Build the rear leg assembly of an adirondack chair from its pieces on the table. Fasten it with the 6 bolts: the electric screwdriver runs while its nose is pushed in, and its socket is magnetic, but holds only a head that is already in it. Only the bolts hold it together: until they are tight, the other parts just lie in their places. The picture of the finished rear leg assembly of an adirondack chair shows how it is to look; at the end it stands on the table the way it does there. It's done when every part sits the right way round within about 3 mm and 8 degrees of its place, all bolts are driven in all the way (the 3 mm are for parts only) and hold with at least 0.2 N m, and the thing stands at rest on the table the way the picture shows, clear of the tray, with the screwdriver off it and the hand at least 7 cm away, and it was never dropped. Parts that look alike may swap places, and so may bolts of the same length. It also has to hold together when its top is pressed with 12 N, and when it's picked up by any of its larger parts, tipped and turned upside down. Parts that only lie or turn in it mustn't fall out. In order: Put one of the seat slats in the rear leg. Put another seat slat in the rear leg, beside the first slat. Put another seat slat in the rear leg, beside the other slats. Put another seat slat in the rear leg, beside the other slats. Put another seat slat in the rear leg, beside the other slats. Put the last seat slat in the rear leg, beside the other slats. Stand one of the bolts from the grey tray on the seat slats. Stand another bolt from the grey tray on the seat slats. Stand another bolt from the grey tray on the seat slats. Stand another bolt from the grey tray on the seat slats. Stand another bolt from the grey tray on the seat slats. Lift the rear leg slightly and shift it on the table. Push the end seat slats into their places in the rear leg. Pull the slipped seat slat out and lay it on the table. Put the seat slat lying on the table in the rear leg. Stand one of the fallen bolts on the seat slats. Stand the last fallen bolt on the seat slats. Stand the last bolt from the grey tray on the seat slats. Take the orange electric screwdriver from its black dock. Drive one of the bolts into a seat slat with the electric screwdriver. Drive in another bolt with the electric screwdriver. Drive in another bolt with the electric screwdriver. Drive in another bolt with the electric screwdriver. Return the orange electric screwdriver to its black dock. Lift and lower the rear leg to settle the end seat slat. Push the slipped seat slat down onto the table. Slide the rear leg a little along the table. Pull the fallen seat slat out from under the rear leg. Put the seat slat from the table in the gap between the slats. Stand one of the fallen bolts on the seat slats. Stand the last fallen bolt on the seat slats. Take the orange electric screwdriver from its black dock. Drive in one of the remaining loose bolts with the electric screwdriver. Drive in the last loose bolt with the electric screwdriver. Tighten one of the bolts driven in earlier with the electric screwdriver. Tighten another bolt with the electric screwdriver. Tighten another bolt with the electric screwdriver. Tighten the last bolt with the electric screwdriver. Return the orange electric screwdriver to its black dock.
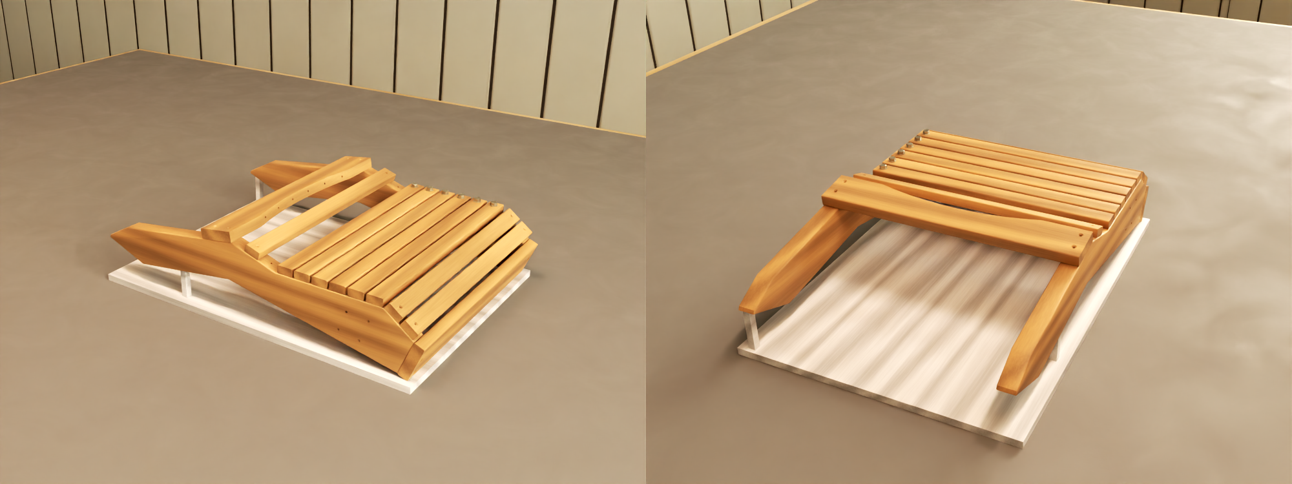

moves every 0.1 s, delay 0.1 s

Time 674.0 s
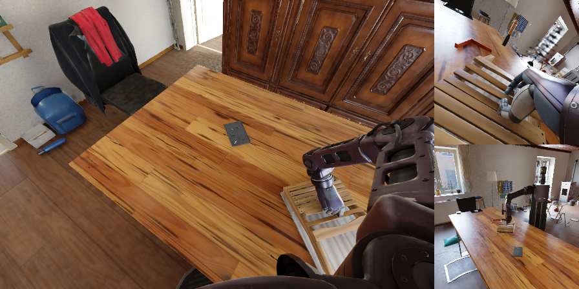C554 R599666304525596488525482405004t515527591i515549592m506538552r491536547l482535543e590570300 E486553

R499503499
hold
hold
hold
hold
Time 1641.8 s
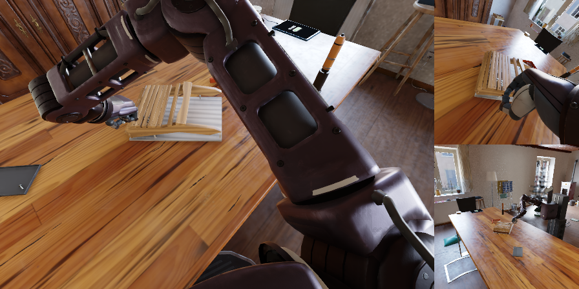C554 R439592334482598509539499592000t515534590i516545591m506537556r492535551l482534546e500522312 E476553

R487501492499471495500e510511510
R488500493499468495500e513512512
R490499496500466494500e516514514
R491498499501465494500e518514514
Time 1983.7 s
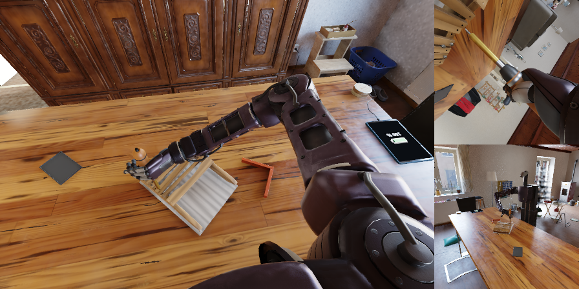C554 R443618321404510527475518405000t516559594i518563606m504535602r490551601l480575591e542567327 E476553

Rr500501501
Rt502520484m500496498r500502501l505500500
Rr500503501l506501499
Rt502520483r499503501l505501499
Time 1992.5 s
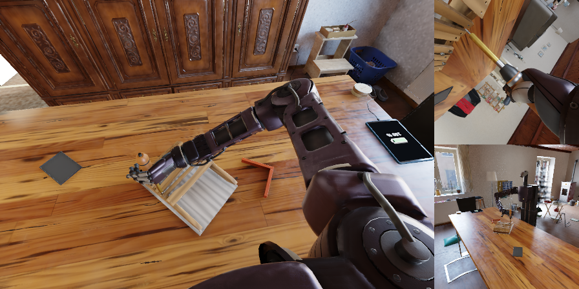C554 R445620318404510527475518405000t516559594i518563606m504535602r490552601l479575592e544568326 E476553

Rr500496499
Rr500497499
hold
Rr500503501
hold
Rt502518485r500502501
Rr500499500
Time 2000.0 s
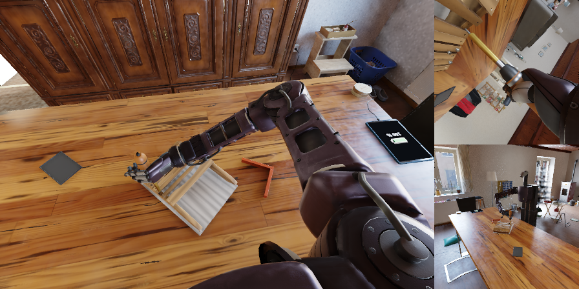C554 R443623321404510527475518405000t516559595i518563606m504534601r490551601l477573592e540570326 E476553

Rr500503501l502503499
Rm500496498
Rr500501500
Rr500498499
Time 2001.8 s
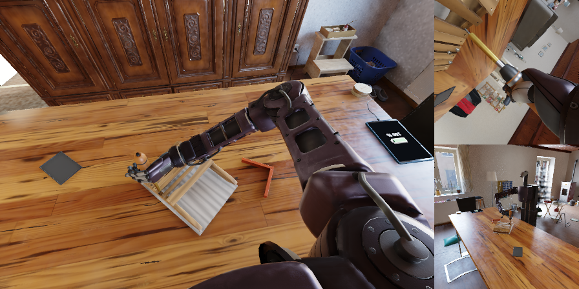C554 R443623321404510527475518405000t516559595i518563606m504535602r490551601l480573592e540570326 E476553

hold
Rt503520483m500495497r500498499
Rt502518485m500498499r500497499l504501499
Ri499489498l505502499
Rr500499500l505502499
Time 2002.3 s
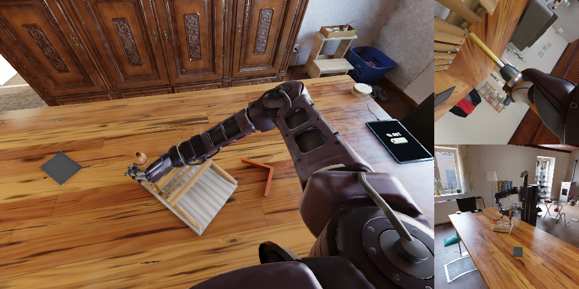C554 R443623321404510527475518405000t516559594i518563606m504534601r490550601l478572592e540570326 E476553

Rt503520483m500495498r500501501l497499501
Rt502519484i499491499m500496498r500502501l501500500
Rr500503501l502501500
Rr499503501l504501499
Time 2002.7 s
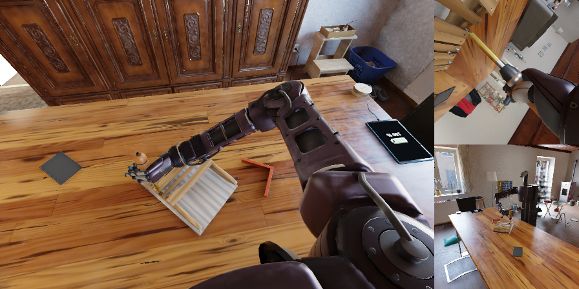C554 R443623321404510527475518405000t516559594i518563605m504535601r490550601l478573592e540570326 E476553

Ri500490499m500497499r499501500
Rr500499500l502501500
Rl502502499
Rt502518485m500496498l502503499
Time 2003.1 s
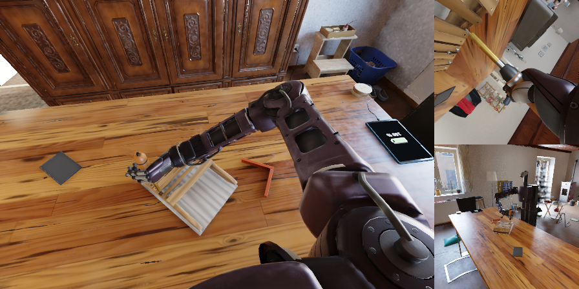C554 R443623321404510527475518405000t516559594i518563606m504535602r490552602l480573592e540570326 E476553

Rl502502499
Rt504520483m500494496r499501500l497498501
Rt503518485m500496498l501500500
Rl502500500
Rm500497499r500499500l504501499
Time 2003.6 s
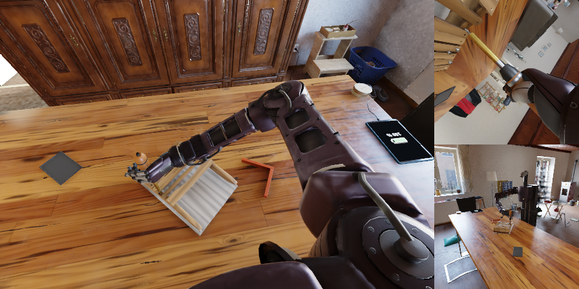C554 R443623321404510527475518405000t516559594i518563606m504535601r490552602l479574592e540570326 E476553

Rt502518485m500496498
Rm500495497l503501500
Rr500502500
Rm500497498r499503500
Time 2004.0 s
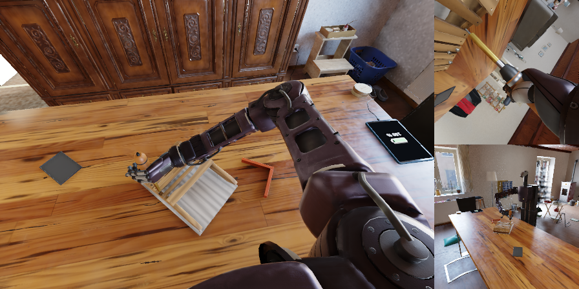C554 R443623321404510527475518405000t516559594i518563606m504535601r490551602l480573592e540570326 E476553

Rm500498499r500501500
Rt503519483m500496497r500495499l497498501
Rm500494496r500495499
R499498498t503519484
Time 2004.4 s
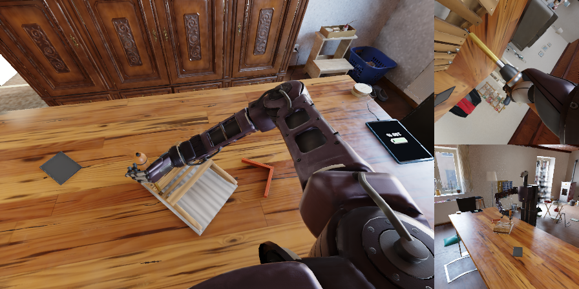C554 R443623321404510527475518405000t516560594i518563606m504535601r490551601l479573592e540570326 E476553

R500497498t502517486m500497499r499504501l505501499
R500495498i499489498m500499500
R500495499m500499501l506501499
R498496500t503519484i500489499m500496498r500499500l497498501
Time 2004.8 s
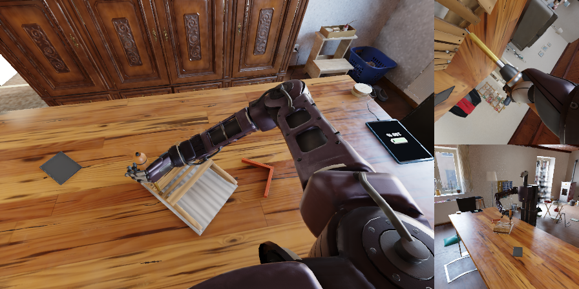C554 R443622320404510527475518405000t516559594i518563605m504535601r490552602l480574591e541569326 E476553

R496497500i500490499r500498499
R495498500m500494496l497498501
R495498500t502518486m500496498r500501500l506502499
R496499500r500500501
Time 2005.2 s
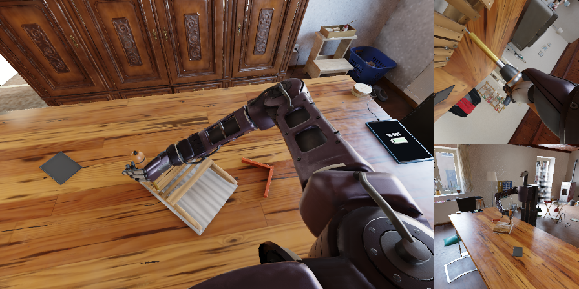C554 R441621321404510527475518405000t516559594i518563606m504535601r490551601l477572592e540569326 E476553

Rt501518485r500499500
Rr500499500l503501499
R499499499r500503500
Rt502518485r500502500
Rt504519484m500495497r499500500l497498501
Rr500495499
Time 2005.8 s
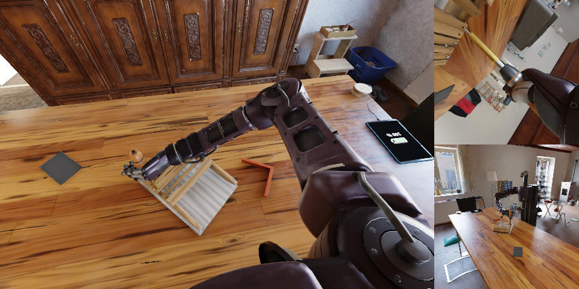C554 R440621321404510527475518405000t516559594i518563606m504535601r490553601l480575591e539569326 E476553

hold
Rt501518485m500497498r500499500l505501499
Rr500505501l506502499
Rm500497499l506502499
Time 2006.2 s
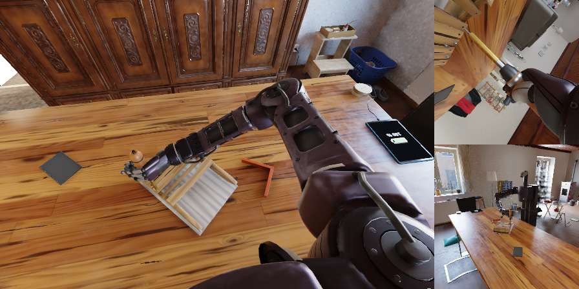C554 R440621321404510527475518405000t516559594i518563606m504535601r490549601l479573592e539569326 E476553

Rt503519484m500495498r500503501l497498501
Rt502518486m500497499r500497499l502501500
Rr500495498
Rm500496498r500497499l505502499
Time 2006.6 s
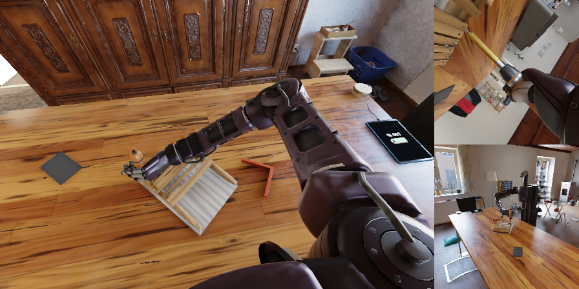C554 R440621321404510527475518405000t516559595i518563606m504535601r490551601l479574592e539569326 E476553

Rt502519485l503500500
Rt503520483m500494497l497498501
Rt502519484m500496498r499502501l502501500
Rl502501500
Rt502518485l504501499
Rl503501500
Rt503519484m500495497l497498501
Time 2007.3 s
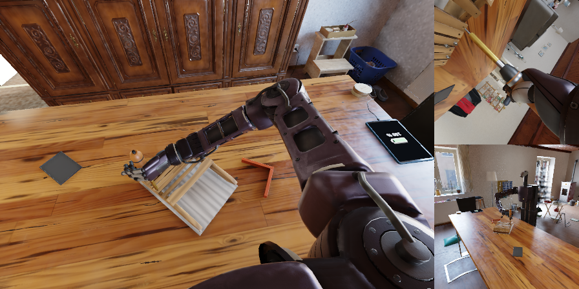C554 R440621321404510527475518405000t516559594i518563606m504535602r490551602l480575591e539569326 E476553

hold
Rt502518486m500496498l503501500
Rr500501500l506503499
hold
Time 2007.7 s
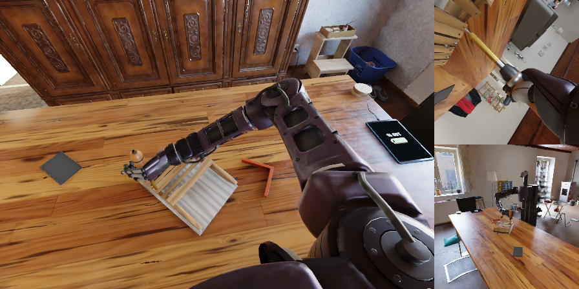C554 R440621321404510527475518405000t516559595i518563606m504535601r490552602l479574592e539569326 E476553

Rt502519485r500499500
Rr500498499l503502499
Rl503502499
Rr499500500
Rr500499500l503502499
hold
Rr500499500
Ri500491499
Rr500501500l504502499
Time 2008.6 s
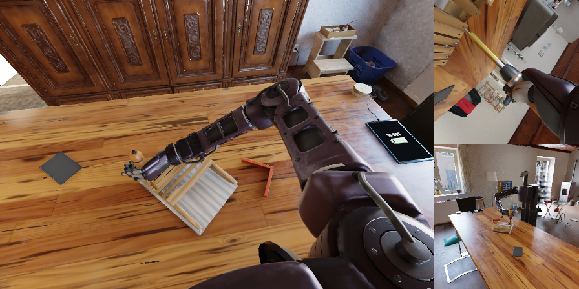C554 R440621321404510527475518405000t516559595i518563606m504535602r490551601l480576591e539569326 E476553

Rt503520482i500490498m500495496l497499501
Rl497499501
Rt502519484m500497498r500498499l502501500
Rt502517486i499490499m500498500r500497499l506500499
Rt501517486
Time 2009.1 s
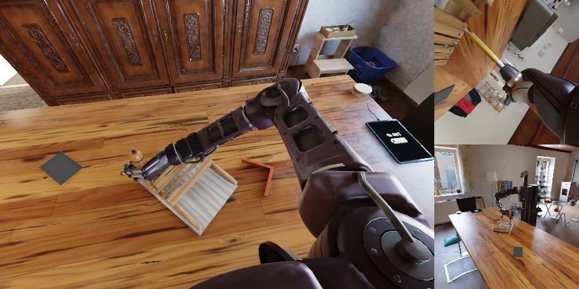C554 R440621321404510527475518405000t516560594i518563605m504534600r490550601l479576591e539569326 E476553

Rr500499500l503501499
Rm500496498r499502501
Rm500495497r499503501
Rt502517486r499503501
hold
Rm500496498r500501500
hold
Rm500497499r500499500
Rt502517487r500498500l503503499
Rm500496498
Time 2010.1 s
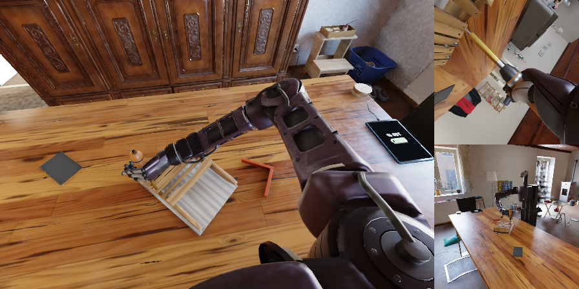C554 R440621321404510527475518405000t516559594i517563605m504535602r490550601l480574591e539569326 E476553

Rr499501500
Rt503520484i500490499m500494496r499503501l497500501
Rt503520483l497496501
Rr499500500l497500501
Rt502519485m500497499r500499500l505501499
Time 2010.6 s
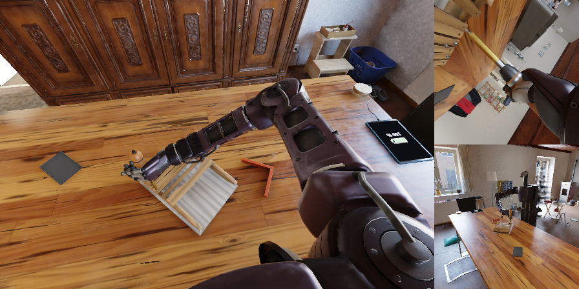C554 R440621321404510527475518405000t516559595i517563606m504534601r490552602l478575592e539569326 E476553

Rt502518486i500489498l506504498
hold
Ri500490499m500496498r500501500
Rt502519485i500491499
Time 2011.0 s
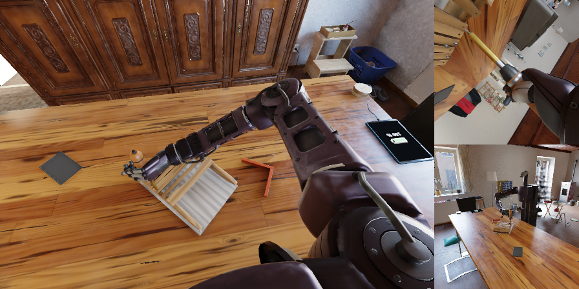C554 R440621321404510527475518405000t516559595i518562605m504535602r490552602l480575591e539569326 E476553

Rl503502499
Rr500498499
Rr500497499
Rr500496499l503502499
hold
Rm500497498r499500500
Rt503520483m500495497r499503501l497499501
R500499499499500500500
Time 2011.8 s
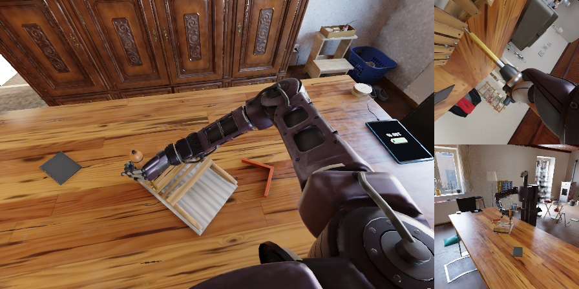C554 R440621321404510527475518405000t516559595i518563605m504535601r490550601l480577591e539569326 E476553

R500499500m500495497r500501500
R500501500499500500500t502518485m500496498l506500500
Rr500498500
R500502498m500497499r500498499
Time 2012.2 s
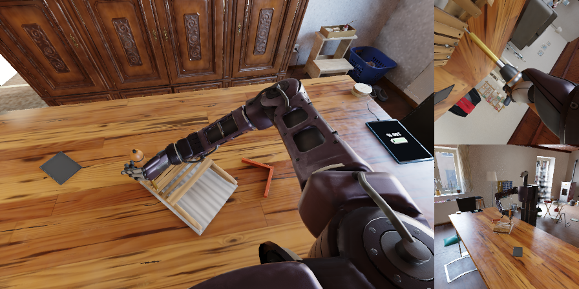C554 R441621322404510527475517405000t516559594i518563605m504534601r490551601l479575591e539569326 E476553

R500502498t503519484m500495497l497497501
R499503498r500501500
R499502499r500500501
R499503499t502518485m500497498r500499500l505500499
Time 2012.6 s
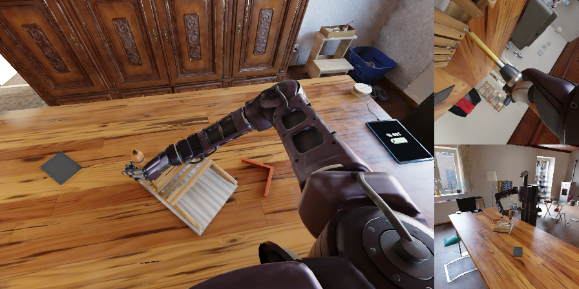C554 R440622322404510527475517405000t516559594i518563605m504534601r490550601l477572592e538570326 E476553

R499504500m500497499r500499500
Rr500503501l505501499
Rt503519484m500495498r500503501l497498501
Rm500494497
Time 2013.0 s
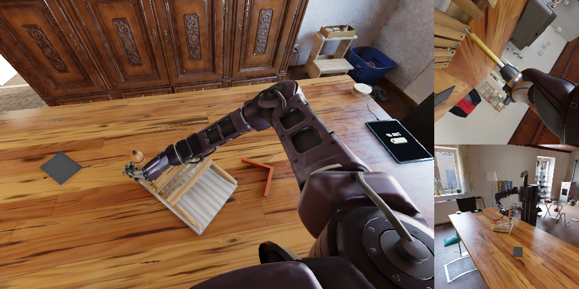C554 R440623322404511527475517405000t516559594i518563605m504535602r490551602l481573591e538570326 E476553

R499500499m500494496r499500500l497498501
Rt502518486m500496498r500498499l505501499
Rl507502499
Rm500497499r500499500
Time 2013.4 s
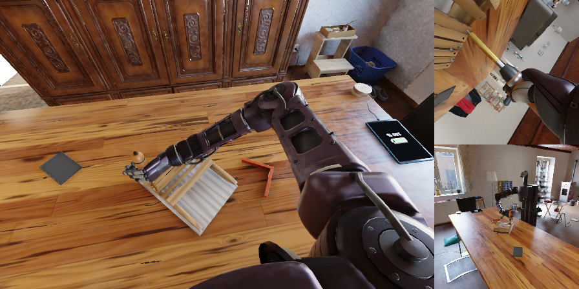C554 R440623322404510527475517405000t516559595i518563605m504534601r490551601l479571592e538570326 E476553

R500499499500500500500t503520483m500495497r500499500l497499501
R500500499t502519484m500496498l502501500
Rr499502500l503502499
R500500498t502518485m500497498l505502499
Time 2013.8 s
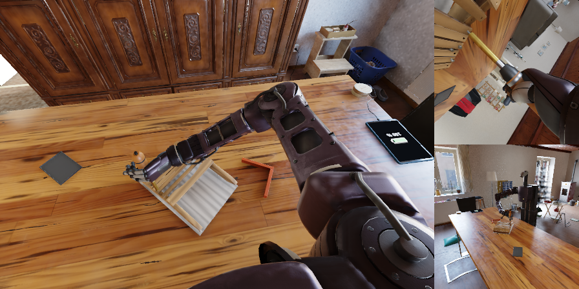C554 R440624322404510527475517405000t516559594i518563605m504535602r490550601l479573592e538571326 E476553

R500500498r500501500
R499501498i499491499r500497499
R499501499l503501500
R499501499t502518486m500497499
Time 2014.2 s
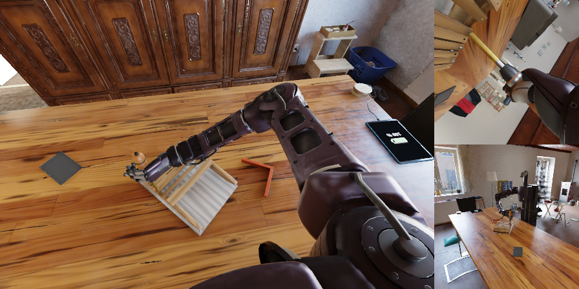C554 R440624322404510527475517405000t516559594i518563606m504535601r490550601l480574592e538571326 E476553

R500501499r500501500l504501499
Rr500502501
Rm500496498
Rt502519485r499500500
Rr499500500
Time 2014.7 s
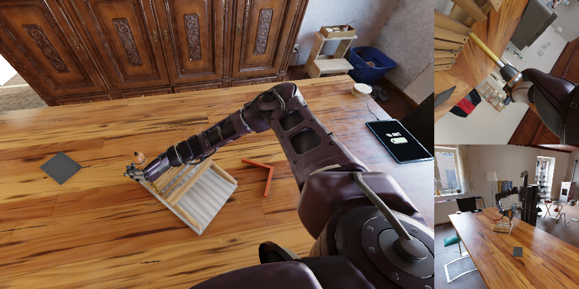C554 R440624322404510527475517405000t515559595i517563606m504535602r490551601l480574592e537571326 E476553

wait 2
Rr500501500
hold
R500502498
Rr500499500
R499503498
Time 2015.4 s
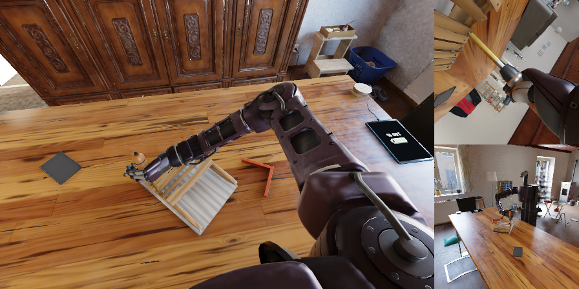C554 R440624322404510527475517405000t515559595i517563606m504535602r490551601l480574592e537571326 E476553

hold
Rr499501501
R500503499r499502501
Rr499503501
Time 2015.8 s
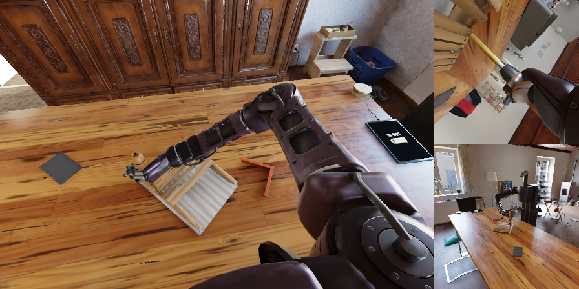C554 R440625322404510527475517405000t515559595i517563606m504535602r490550601l480574592e537571326 E476553

R500504499r500503501l505502499
R500504499r500502500
Rr500500499
R501504499r500497499l505500499
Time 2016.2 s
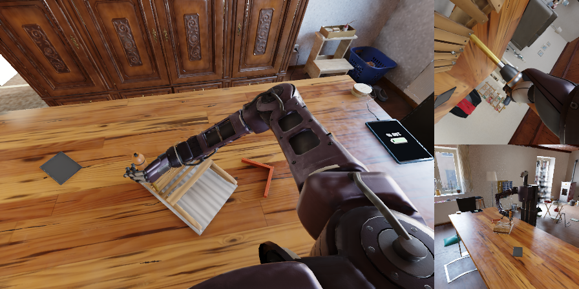C554 R440625322404510527475517405000t515559595i517563606m504535602r490553602l480575591e537571326 E476553

Rr500495499
Rr500496499
Rr500499500
Rr499504501
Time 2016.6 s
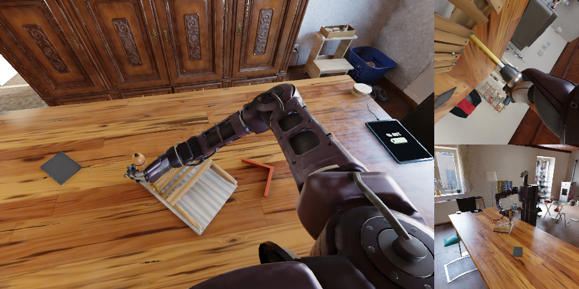C554 R440625322404510527475517405000t515558595i517563606m504535602r490549601l480574591e537571326 E476553

Rr499504501
Rr499502500l505500499
Rr500497499
Rr500496499
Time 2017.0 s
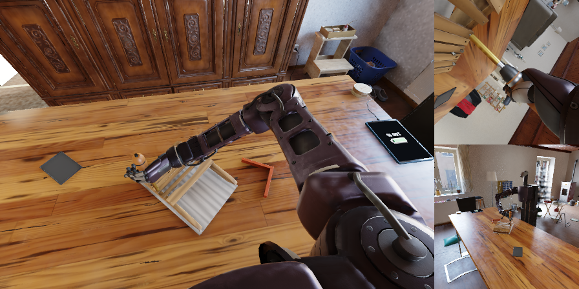C554 R440625322404510527475517405000t515558595i517563606m504535602r490552601l480574591e537572326 E476553

hold
Rr500501500
Rr500503501
hold
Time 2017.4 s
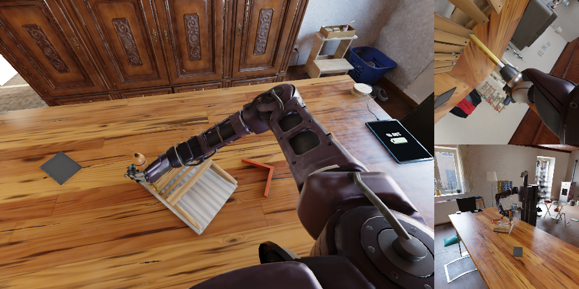C554 R440625322404510527475517405000t515558595i517563606m504535602r490550601l480573591e537572326 E476553

Rr500499500
hold
hold
Rr499501500
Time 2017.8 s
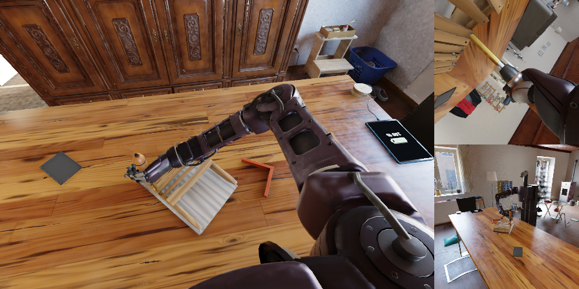C554 R440626322404510527475517405000t515558595i517563606m504535602r490550601l480574591e537572326 E476553

hold
Rl506500499
Rt505521482i500490499m500494496r500499500l497498501
hold
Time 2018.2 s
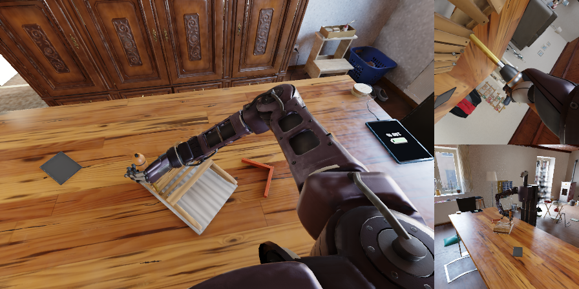C554 R440626322404510527475517405000t515558595i517563606m504535602r490551601l480574591e537572326 E476553

Rt504520483m500495497l502499500
Rt503519484m500496498r500501500l505500499
Rr500502501
hold
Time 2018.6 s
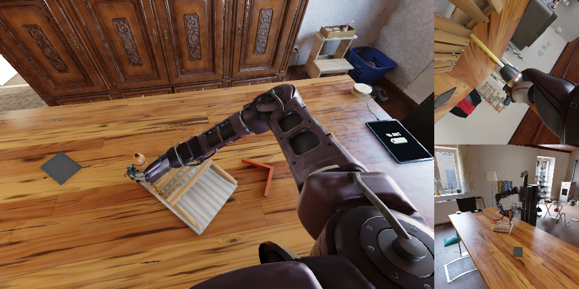C554 R440626322404510527475517405000t516559595i517563606m504534601r490550601l481572592e537572326 E476553

Rt504520483i500490498m500495497r499500500l496498501
Rr499500500
Rt503519484m500496498r500501500l502500500
Rr500501500l506501499
